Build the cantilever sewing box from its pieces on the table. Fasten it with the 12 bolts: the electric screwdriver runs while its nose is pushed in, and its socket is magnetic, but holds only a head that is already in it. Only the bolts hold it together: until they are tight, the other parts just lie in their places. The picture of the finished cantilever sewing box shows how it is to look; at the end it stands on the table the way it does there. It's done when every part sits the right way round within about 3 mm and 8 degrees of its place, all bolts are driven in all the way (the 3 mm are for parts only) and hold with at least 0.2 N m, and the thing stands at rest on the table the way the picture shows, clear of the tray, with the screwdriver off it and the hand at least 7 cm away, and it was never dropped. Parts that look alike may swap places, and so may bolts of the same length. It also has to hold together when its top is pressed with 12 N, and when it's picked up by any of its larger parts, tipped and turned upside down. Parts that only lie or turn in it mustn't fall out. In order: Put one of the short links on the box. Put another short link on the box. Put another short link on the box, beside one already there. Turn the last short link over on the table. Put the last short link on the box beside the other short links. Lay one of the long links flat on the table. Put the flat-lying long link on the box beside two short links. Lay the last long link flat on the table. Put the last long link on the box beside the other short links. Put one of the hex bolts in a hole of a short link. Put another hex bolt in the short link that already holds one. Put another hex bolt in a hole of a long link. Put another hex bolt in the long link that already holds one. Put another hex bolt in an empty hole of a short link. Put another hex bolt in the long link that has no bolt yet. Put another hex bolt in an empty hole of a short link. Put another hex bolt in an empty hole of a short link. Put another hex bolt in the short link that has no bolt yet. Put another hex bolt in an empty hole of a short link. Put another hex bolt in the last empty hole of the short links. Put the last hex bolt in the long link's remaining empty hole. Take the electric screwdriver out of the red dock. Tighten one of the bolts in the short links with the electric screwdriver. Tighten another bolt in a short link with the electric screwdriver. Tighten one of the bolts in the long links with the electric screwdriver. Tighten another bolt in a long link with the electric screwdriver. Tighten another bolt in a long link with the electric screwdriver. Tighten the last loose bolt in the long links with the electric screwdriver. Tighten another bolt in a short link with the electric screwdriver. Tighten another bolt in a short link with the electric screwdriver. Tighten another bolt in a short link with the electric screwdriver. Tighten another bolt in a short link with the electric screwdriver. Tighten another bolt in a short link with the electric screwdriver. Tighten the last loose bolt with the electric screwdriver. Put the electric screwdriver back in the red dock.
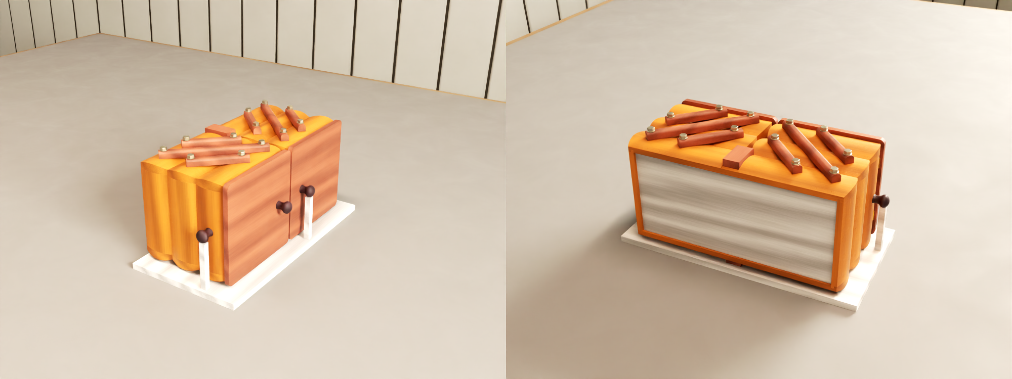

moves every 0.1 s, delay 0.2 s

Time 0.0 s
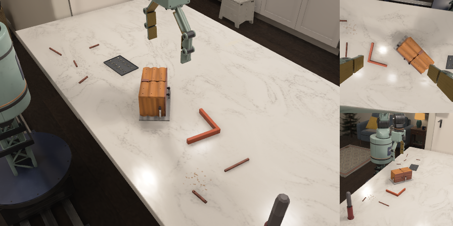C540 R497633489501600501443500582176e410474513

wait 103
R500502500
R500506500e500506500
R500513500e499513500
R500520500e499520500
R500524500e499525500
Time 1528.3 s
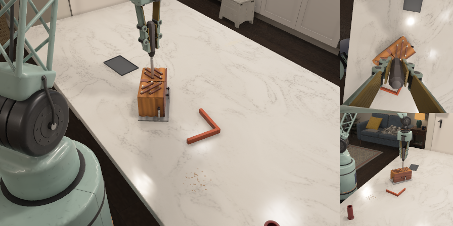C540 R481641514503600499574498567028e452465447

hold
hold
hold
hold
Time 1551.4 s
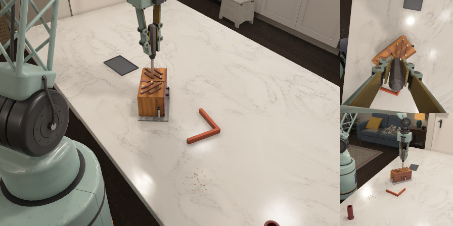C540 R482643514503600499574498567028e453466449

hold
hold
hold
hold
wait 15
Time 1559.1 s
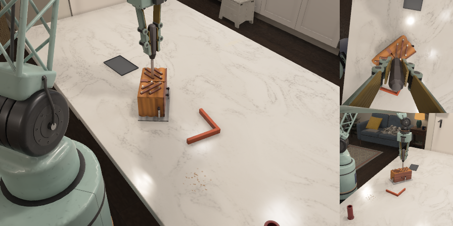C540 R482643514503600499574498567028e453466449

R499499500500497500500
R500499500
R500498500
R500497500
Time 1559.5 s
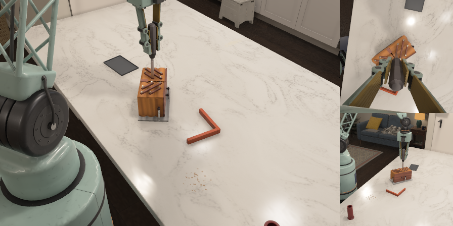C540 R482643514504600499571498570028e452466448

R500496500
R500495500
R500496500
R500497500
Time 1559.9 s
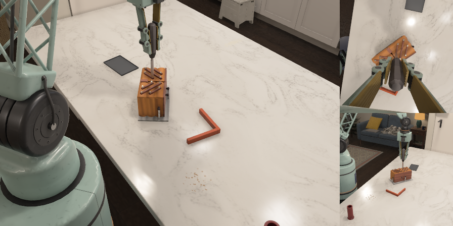C540 R482642514503600499571498570028e452465447

hold
R500499500
hold
hold
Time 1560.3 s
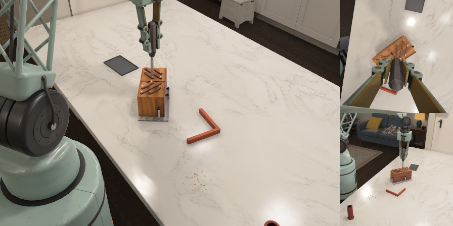C540 R482641514503600499571498570028e452465447

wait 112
R500497499
R502495497
R505494491499499499500
R506495487498499498500
R506497487498499497500
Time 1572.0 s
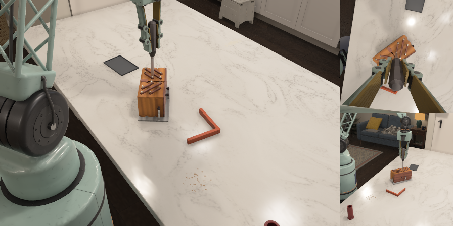C540 R483640513503600499571498570028e452465446

R504499491
hold
hold
R500499500
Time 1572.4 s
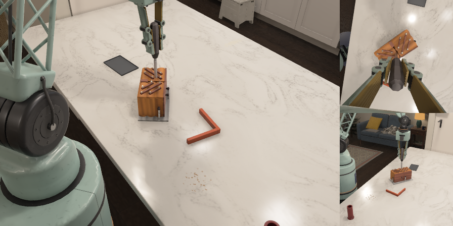C540 R485639508506600498570497571028e452463443

hold
hold
hold
hold
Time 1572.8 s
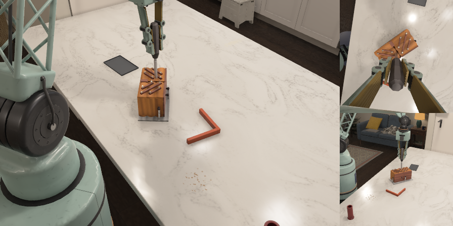C540 R485639508506600497570498571028e451463443

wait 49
R499499499
R495499496
R491500493
R490500492
R492500493
R496500495
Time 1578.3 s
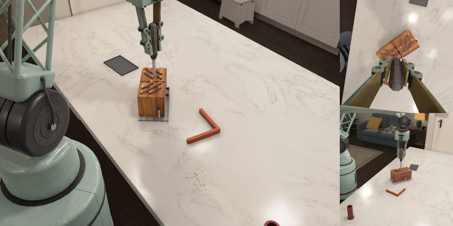C540 R482640506507600498570497571028e450462442

hold
R500501500
hold
R500501500500497500500
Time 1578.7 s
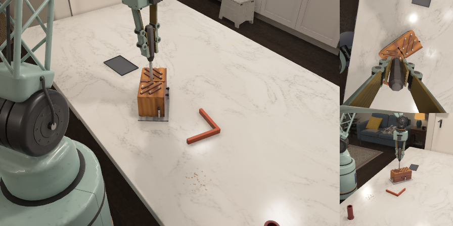C540 R481640504506600498570497571028e449462441

R500501500500492500500
R500501501500479500500
R500501501500467500500
R500502501500461500500
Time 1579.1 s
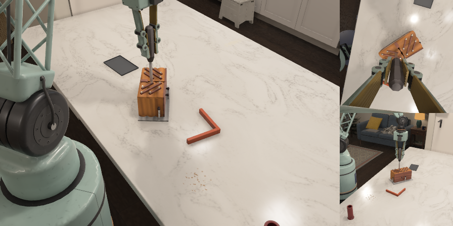C540 R481641504506600498563498577028e450462442

R500502500500461500500
R500502500500462500500
R500501499500463500500
R501501499500464500500
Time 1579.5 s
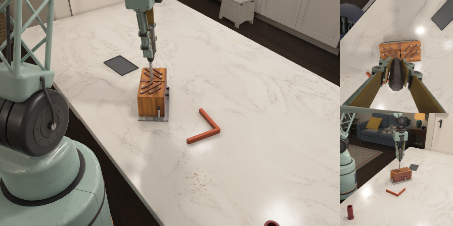C540 R481641505507600501518497598028e449462440

R501501499500465500500
R501502500500466499500
R500502500499469499500
R500501500500474499500
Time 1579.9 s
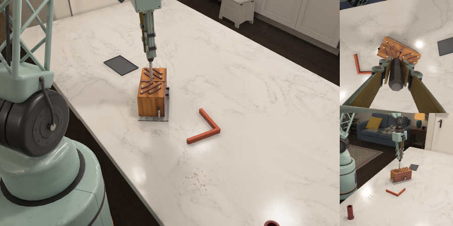C540 R481641505505600506459497591028e450461438

R501501499500484500500
R501501499500494500500
R500502500
R500502500500500499500
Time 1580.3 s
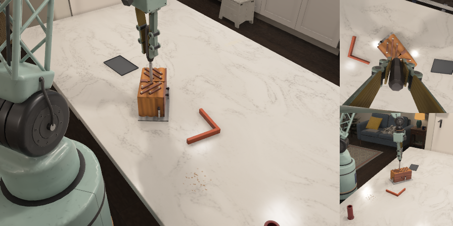C540 R481641505503600507432497573028e451461438

hold
hold
hold
hold
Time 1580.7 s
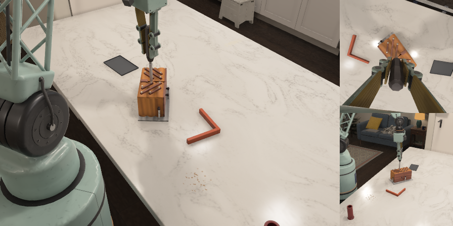C540 R481641505503600507431497573028e451461438

hold
hold
hold
hold
hold
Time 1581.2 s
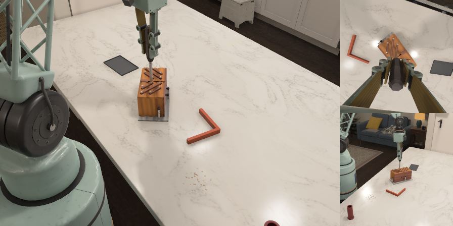C540 R481641505503600507431497573028e451461438

hold
hold
hold
hold
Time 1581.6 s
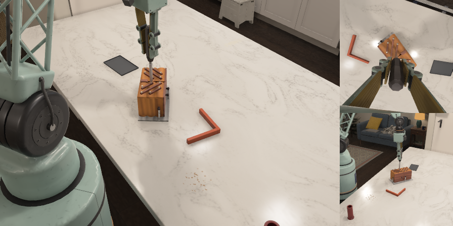C540 R481641505503600507431497573028e451461438

hold
hold
hold
hold
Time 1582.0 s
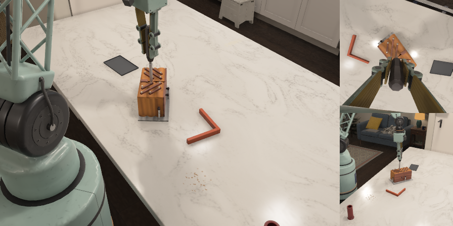C540 R481641505503600507431497573028e451461438

hold
hold
hold
hold
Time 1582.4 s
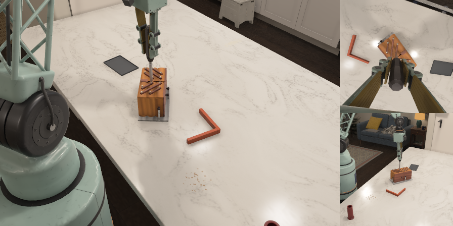C540 R481641505503600507431497573028e451461438

hold
hold
hold
hold
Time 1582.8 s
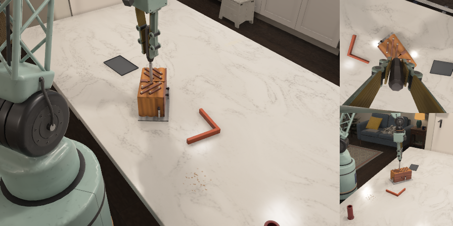C540 R481641505503600507431497573028e451461438

hold
hold
hold
hold
hold
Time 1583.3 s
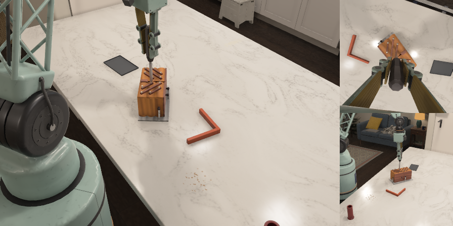C540 R481641505503600507431497573028e451461438

hold
hold
hold
hold
hold
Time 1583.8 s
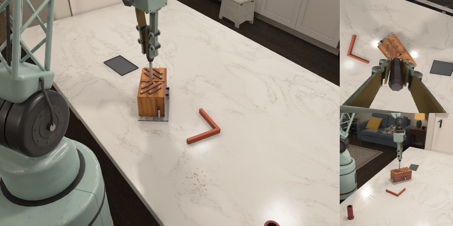C540 R481641505503600507431497573028e451461438

hold
hold
hold
hold
hold
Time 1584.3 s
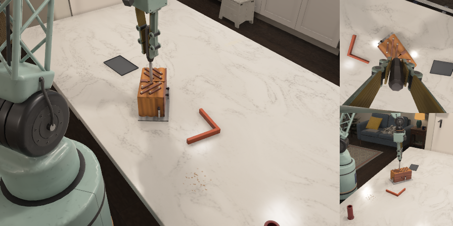C540 R481641505503600507431497573028e451461438

hold
hold
hold
hold
hold
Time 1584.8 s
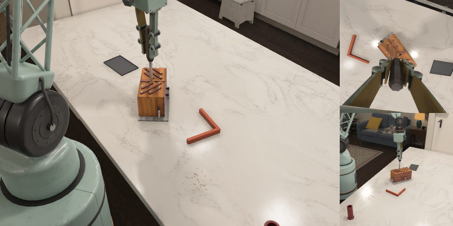C540 R481641505503600507431497573028e451461438

hold
hold
hold
hold
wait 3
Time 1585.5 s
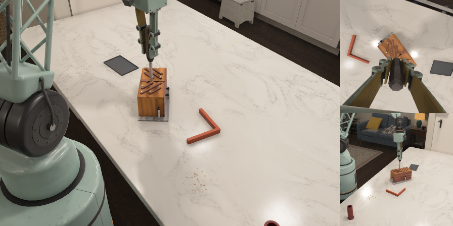C540 R481641505503600507431497573028e451461438

hold
hold
hold
hold
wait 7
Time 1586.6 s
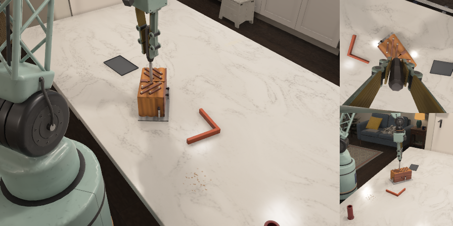C540 R481641505503600507431497573028e451461438

hold
hold
hold
hold
